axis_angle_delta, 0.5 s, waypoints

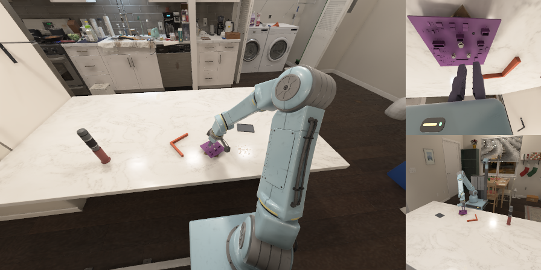R 523 73 829, 20 25 -95, -71 71 4, 13. Base. Camera 21 175 1401, 71 -8 -70, -12 -99 0

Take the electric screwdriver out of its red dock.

position: 0.0 0.0 15.2; rotation: -0.52 0.79 -0.32 0.1
